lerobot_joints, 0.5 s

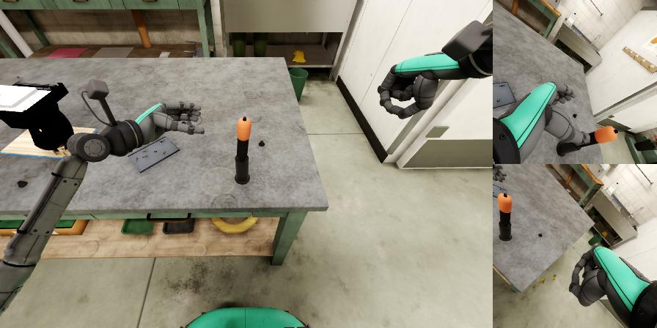R joints 58 81 -35 122 78 -72 24, 472 -289 281, 1 0 -100, 97 26 1, 0, tips 17 42 105, 19 50 106, 7 44 65, -10 42 57, -21 41 52. L joints 15 33 -9 115 63 -43 62, 542 112 216, 19 -95 -26, -97 -23 13, 82, tips 15 2 125, 21 -95 125, 4 -96 125, -12 -96 121, -27 -97 106. Torso joints 243. Base. Camera 136 -1 531, 64 -1 -77, -1 -100 0
{"right_j1.pos": 58.1, "right_j2.pos": 80.5, "right_j3.pos": -35.3, "right_j4.pos": 122.2, "right_j5.pos": 78.3, "right_j6.pos": -72.3, "right_j7.pos": 24.2, "right_grip.pos": 0, "right_thumb_x.pos": 17.4, "right_thumb_y.pos": 41.6, "right_thumb_z.pos": 105.1, "right_index_x.pos": 19.5, "right_index_y.pos": 50.3, "right_index_z.pos": 106.3, "right_middle_x.pos": 6.8, "right_middle_y.pos": 44.2, "right_middle_z.pos": 64.7, "right_ring_x.pos": -10.2, "right_ring_y.pos": 42.4, "right_ring_z.pos": 57.0, "right_little_x.pos": -21.2, "right_little_y.pos": 41.1, "right_little_z.pos": 52.2, "left_j1.pos": 14.5, "left_j2.pos": 33.2, "left_j3.pos": -8.9, "left_j4.pos": 115.1, "left_j5.pos": 62.6, "left_j6.pos": -43.3, "left_j7.pos": 62.2, "left_grip.pos": 86, "left_thumb_x.pos": 14.9, "left_thumb_y.pos": 1.9, "left_thumb_z.pos": 124.7, "left_index_x.pos": 20.6, "left_index_y.pos": -95.2, "left_index_z.pos": 125.3, "left_middle_x.pos": 4.0, "left_middle_y.pos": -95.7, "left_middle_z.pos": 125.2, "left_ring_x.pos": -12.5, "left_ring_y.pos": -96.2, "left_ring_z.pos": 121.4, "left_little_x.pos": -27.4, "left_little_y.pos": -96.9, "left_little_z.pos": 106.0, "t1.pos": 243.2, "forward.pos": 0.0, "left.pos": 0.0, "turn_left.pos": 0.0}

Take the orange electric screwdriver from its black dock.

{"right_j1.pos": 58.1, "right_j2.pos": 80.5, "right_j3.pos": -35.3, "right_j4.pos": 122.2, "right_j5.pos": 78.2, "right_j6.pos": -72.4, "right_j7.pos": 24.3, "right_grip.pos": 0, "right_thumb_x.pos": 17.8, "right_thumb_y.pos": 43.9, "right_thumb_z.pos": 103.8, "right_index_x.pos": 19.9, "right_index_y.pos": 49.5, "right_index_z.pos": 106.1, "right_middle_x.pos": 6.8, "right_middle_y.pos": 43.7, "right_middle_z.pos": 65.1, "right_ring_x.pos": -10.5, "right_ring_y.pos": 41.7, "right_ring_z.pos": 57.9, "right_little_x.pos": -21.1, "right_little_y.pos": 41.0, "right_little_z.pos": 52.3, "left_j1.pos": 13.5, "left_j2.pos": 20.9, "left_j3.pos": -12.7, "left_j4.pos": 103.0, "left_j5.pos": 99.0, "left_j6.pos": -37.3, "left_j7.pos": 15.7, "left_grip.pos": 72, "left_thumb_x.pos": 14.9, "left_thumb_y.pos": -7.6, "left_thumb_z.pos": 125.8, "left_index_x.pos": 20.6, "left_index_y.pos": -91.5, "left_index_z.pos": 126.3, "left_middle_x.pos": 4.0, "left_middle_y.pos": -92.1, "left_middle_z.pos": 125.2, "left_ring_x.pos": -12.5, "left_ring_y.pos": -95.7, "left_ring_z.pos": 121.4, "left_little_x.pos": -27.3, "left_little_y.pos": -95.1, "left_little_z.pos": 106.7, "t1.pos": 243.3, "forward.pos": 0.0, "left.pos": -0.3, "turn_left.pos": 0.0}
